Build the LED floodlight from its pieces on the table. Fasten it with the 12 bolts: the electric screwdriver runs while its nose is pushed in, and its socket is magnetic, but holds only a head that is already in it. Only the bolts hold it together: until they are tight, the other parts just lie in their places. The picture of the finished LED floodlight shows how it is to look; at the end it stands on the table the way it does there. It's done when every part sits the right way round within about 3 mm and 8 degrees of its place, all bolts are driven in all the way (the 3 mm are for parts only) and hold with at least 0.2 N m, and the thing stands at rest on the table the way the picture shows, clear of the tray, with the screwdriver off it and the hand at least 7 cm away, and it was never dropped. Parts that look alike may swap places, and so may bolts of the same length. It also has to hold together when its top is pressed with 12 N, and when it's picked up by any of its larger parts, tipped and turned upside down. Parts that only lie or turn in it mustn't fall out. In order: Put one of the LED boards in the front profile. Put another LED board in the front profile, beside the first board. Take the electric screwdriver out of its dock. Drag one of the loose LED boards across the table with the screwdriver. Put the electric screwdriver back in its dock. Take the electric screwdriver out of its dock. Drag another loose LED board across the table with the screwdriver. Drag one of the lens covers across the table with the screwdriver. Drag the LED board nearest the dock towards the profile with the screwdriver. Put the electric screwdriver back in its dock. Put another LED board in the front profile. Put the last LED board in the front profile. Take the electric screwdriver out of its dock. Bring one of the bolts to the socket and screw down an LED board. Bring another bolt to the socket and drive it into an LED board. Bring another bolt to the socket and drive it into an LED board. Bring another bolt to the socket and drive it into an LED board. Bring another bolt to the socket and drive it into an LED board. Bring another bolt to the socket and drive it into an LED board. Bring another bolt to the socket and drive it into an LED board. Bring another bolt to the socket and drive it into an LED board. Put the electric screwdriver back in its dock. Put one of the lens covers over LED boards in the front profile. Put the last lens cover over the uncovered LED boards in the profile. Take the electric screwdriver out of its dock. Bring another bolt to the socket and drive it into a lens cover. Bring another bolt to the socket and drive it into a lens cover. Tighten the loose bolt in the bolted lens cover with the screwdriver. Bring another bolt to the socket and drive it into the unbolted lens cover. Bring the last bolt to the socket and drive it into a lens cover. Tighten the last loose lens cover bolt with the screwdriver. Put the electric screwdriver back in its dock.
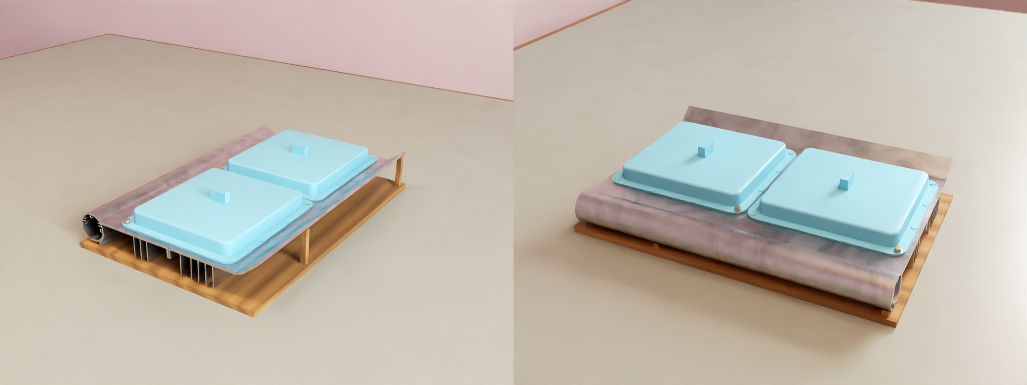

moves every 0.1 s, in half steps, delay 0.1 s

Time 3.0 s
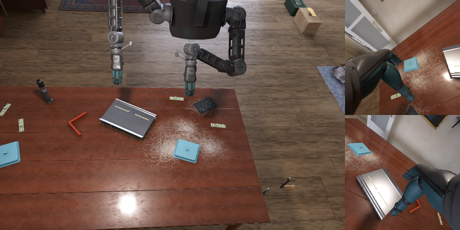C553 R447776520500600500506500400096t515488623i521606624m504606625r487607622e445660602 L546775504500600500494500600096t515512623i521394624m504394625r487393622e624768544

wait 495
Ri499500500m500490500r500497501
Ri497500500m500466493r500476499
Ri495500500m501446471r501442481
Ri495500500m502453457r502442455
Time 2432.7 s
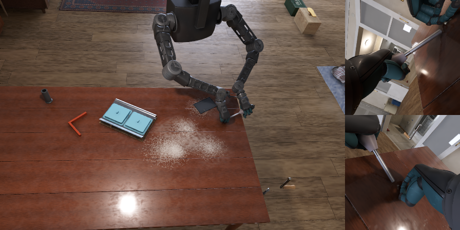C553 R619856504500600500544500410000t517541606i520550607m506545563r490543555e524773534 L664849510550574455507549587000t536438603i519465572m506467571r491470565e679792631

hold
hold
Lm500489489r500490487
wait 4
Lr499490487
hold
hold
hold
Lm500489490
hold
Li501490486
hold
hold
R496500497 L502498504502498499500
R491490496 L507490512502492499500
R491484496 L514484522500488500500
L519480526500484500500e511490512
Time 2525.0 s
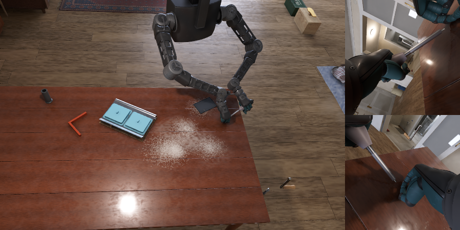C553 R621856504500600499544499410000t517541606i520550607m507545563r490543556e525772535 L664845518558574466490548587000t536438603i520465572m505467571r491470565e678794632

hold
hold
hold
Li501491485
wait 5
R497492499 L504494503
R495472498 L512488505
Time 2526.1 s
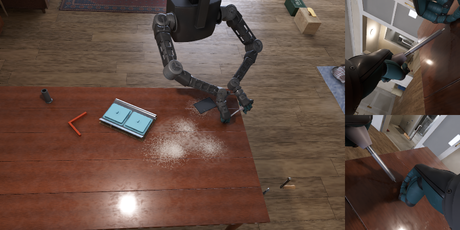C553 R620855504500600500544500410000t517541606i520550607m507545563r490543556e525772535 L664845518558574466490548587000t536438603i519466572m505467571r491470565e678794632

R485446492502502495500t503517489i503485489m500500499r500501499 L517472507501502497500
R465428485503502489500t503520486i504483486e437462473 L522450506502504495500
R442428472501502486500t503517488i503485488m500500501r500500501 L523428505501506490500
R427440462500502484500t502511494i502492494m499499505r500498505 L526410506502508487500
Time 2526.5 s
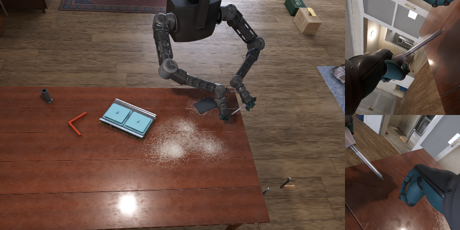C553 R615844502505600500543498410000t517541606i520550607m507545562r490544555e517768531 L668837519560572465493548588000t536438603i519466572m505467571r491470565e682791634

R417462456496504484500t500498499i499505499m499499508r500497509 L517408493505510479500m500489490e530456502
R413482452491506484500t500498501i499506501m500499510r500499507 L500412470508516468500
R407492450486506487500t500494501i499508501r500499505e406494508 L480420450508522459500i502490486
R404494449484506491500t500497501i499503501m500499503r500499503 L469424439507524455500
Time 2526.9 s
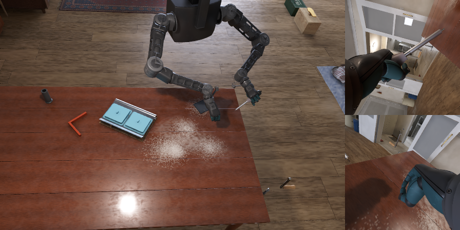C553 R595836491518598493539487409000t517538606i519557608m507544573r490541564e491763530 L670816514571558460516543589000t536438603i519465572m506467571r491470565e687781632

R406486453484506495500t500496500i499503500m500500501 L464430438509524454500
R410478456483506498500i500502500 L460432440509524454500
R414466455479504500500e429482520 L453436443508526452500e492468447
R418460458478504501500t500499500 L446436443508526452500
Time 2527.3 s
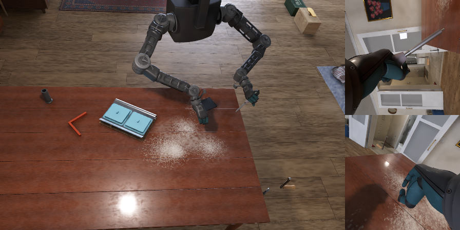C553 R575831480520596479535474410002t517535606i518560608m507544574r490540566e474761534 L661800501579533449544526586000t536438603i520465572m506467571r491470565e685776621

R422454465478504501500 L440438444509526454500
R423452471480502504500e438476529 L439444447509526454500
R434456479482502505500 L444456455508522459500
R450464484484502504500 L457468467506518469500
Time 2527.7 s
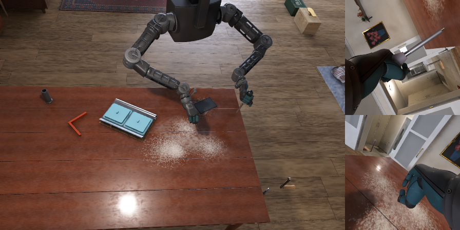C553 R561822474517592466534462414003t517534606i518560608m507544574r490540566e463758538 L650789490577512437563504578000t536438603i520465572m506467571r491470565e683771612

R472480490 L473484480504512482500i501490486
R488490495 Lm500489489
L499498498
R502500499
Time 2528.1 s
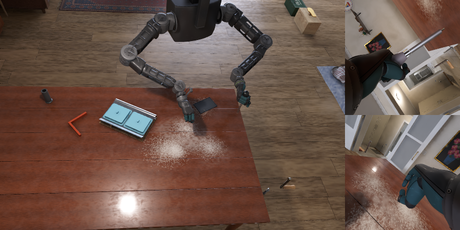C553 R555818472516591461534458416003t517534606i518560608m507544574r490540566e458756542 L645786486573504432568495573000t536438603i519465572m506467571r491470565e681767607

hold
hold
hold
B500500499
B500500493
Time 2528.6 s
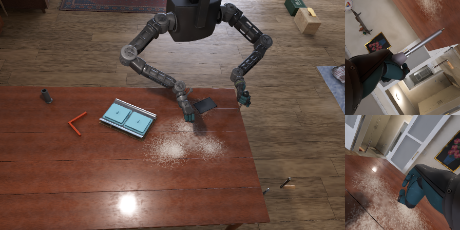C553 R555818472516591461534458416003t517534606i518560608m507544574r490540566e458756541 L645786486573504432568495573000t536438603i519465572m506467571r491470565e681767607

B500500485
R497500499498500501500 B500500475
B500500466
R500500500 Lr499490488 B500500457
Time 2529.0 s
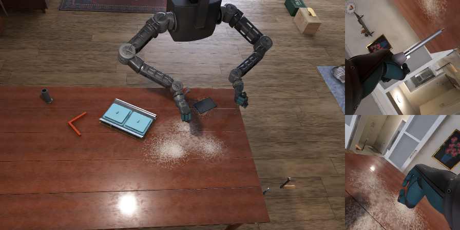C553 R546818472513590460529457414003t517534606i518560608m507544574r490540566e451756549 L636786482569504428572495569000t536438603i519465572m506467571r491470565e678767599

B500500449
B500500442
B500500436
B500500431
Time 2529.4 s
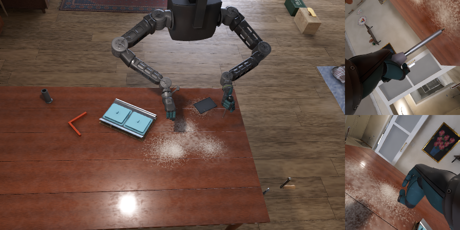C553 R524818475508590458518457411003t517534606i518560608m507544574r490540566e441756562 L614786472559504420581495559000t536438603i519465572m506467571r491470565e672767585

B500500426
B500500422
B500500420
B500500419
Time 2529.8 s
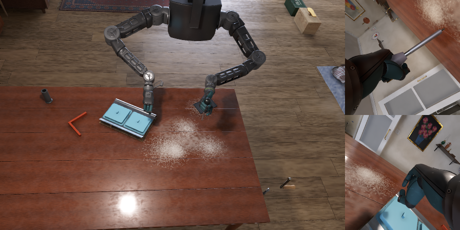C553 R484818489497590457495457410003t517534606i518560608m507544574r490540566e424756597 L571786463538504407593495537000t536438603i519465572m506467571r491470565e652767555

B500500418
B500500418
B500500420
B500500423
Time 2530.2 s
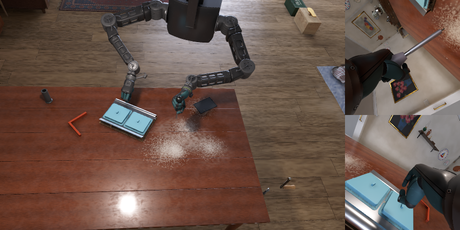C553 R453818508488590459476457413003t517534606i518560608m507544574r490540566e418756623 L533786465517504402598495517000t536438603i519465572m506467571r491470565e635767539

B500500427
Li502491486 B500500431
B500500437
B500500444
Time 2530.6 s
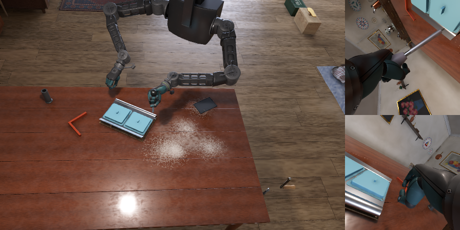C553 R424818538479590463455457421003t517534606i518560608m507544574r490540566e419756660 L491786476492504400600495492000t536438603i520465572m506467571r491470565e605767522

B500500451
Lr499490487 B500500459
B500500468
B500500477
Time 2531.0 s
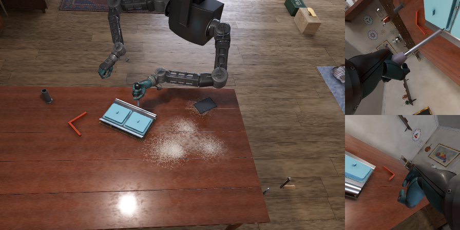C553 R411818557474590467445457428003t517534606i518560608m507544574r490540566e423756678 L468786487479504402598495478000t536438603i520465572m506467571r491470565e590767517

B500500485
hold
Lm499489490
hold
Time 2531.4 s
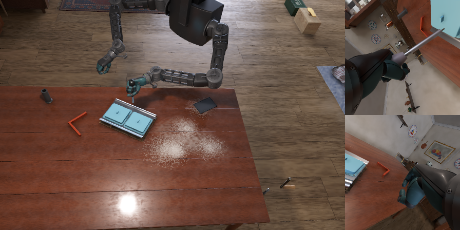C553 R408818563472590468442457430003t517534606i518560608m507544574r490540566e424756681 L463786490475504403597495475000t536438603i520465572m506467571r491470565e587767516

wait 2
L500500500502500499500
hold
L500498500
Lm500489490
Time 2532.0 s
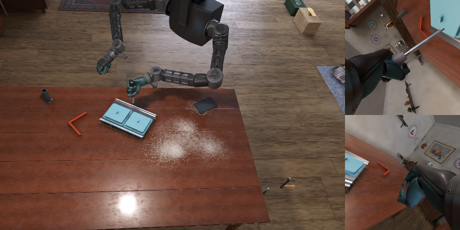C553 R408818563472591468442457430003t517534606i518560608m507544574r490540566e424756681 L463786490475505403597495475000t536438603i520465572m505466571r491470565e587767516

hold
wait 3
L498510501
L495528503
L491550505
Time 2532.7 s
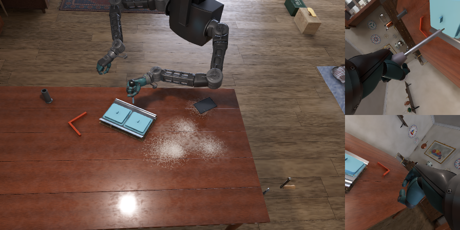C553 R408818563472590468442457430003t517534606i518560608m507544574r490540566e424756681 L463788490475505403597495475000t536438603i520465572m505466571r491470565e586769516

L491562505500502500500i501490486
L493566504
L496558502e492524511
L499550503m500489489
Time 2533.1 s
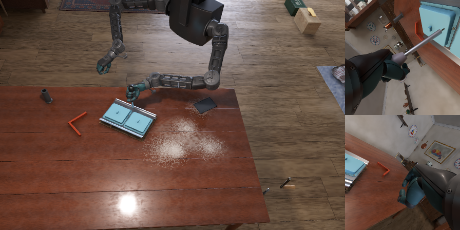C553 R408818563472591468442458430003t517534606i518560608m507544574r490540566e424756681 L461802491474504403596495474000t536438603i519465572m505466571r491470565e584775519

L501542502
L501528502
L498512501
hold
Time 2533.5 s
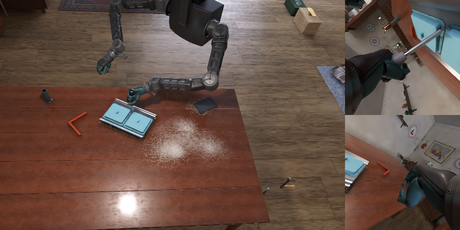C553 R408818563472591468442457430003t517534606i518560608m507544574r490540566e424756681 L461808492474504404596495474000t536438603i519465572m505467570r491470565e584778521

Lr500490487
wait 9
Lm500489490r499490488
hold
hold
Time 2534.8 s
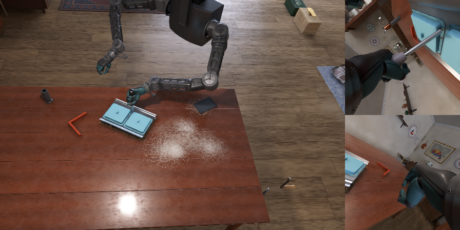C553 R408818563472591468442457430003t517534606i518560608m507544574r490540566e424756681 L461808492474504404596495474000t536438603i519465572m506466571r491470565e584778521

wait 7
Li502491486
hold
hold
hold
hold
hold
hold
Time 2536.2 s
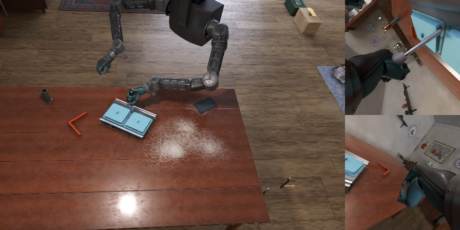C553 R408818563472591468442457430003t517534606i518560608m507544574r490540566e424756681 L461808492474504404596495474000t536438603i520465572m506466571r491470565e584778521

hold
hold
hold
hold
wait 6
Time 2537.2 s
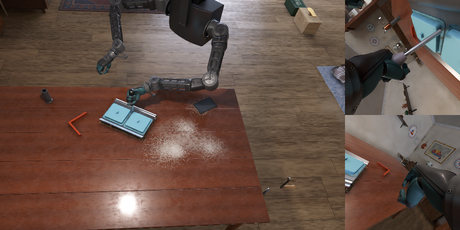C553 R408818563472591468442457430003t517534606i518560608m507544574r490540566e424756681 L461808492474504404596495474000t536438603i520465572m506466571r491470565e584778521

hold
hold
Lr498490487
hold
hold
Li501490486
Lr499490487
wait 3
Lr500490487
hold
hold
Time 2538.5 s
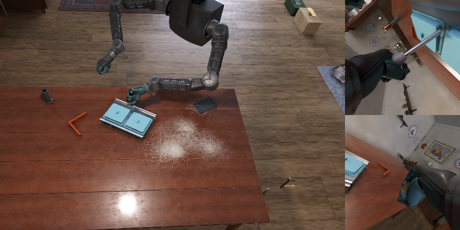C553 R408818563472591468442457430003t517534606i518560608m507544574r490540566e424756681 L461808492474504404596495474000t536438603i519465572m506466571r491470565e584778521

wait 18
Lr499490488
Li502490486
hold
hold
hold
hold
hold
hold
hold
hold
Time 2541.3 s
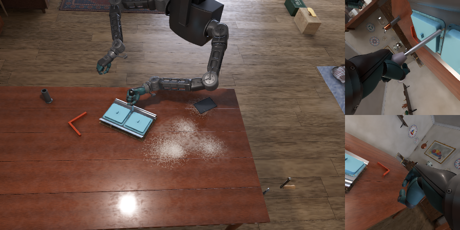C553 R408818563472591468442457430003t517534606i518560608m507544574r490540566e424756681 L461808492474504404596495474000t536438603i520465572m506466571r491470565e584778521

hold
hold
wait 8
Lm499489489r499490487
hold
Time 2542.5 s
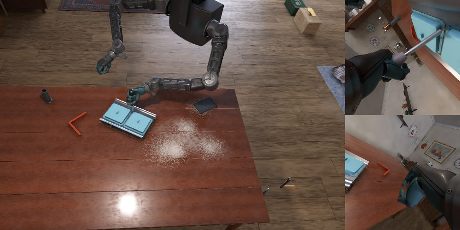C553 R408818563472591468442457430003t517534606i518560608m507544574r490540566e424756681 L461808492474504404596495474000t536438603i520465572m506466571r491470565e584778521

hold
hold
hold
Lm500489489
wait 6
Li501490486m500489490
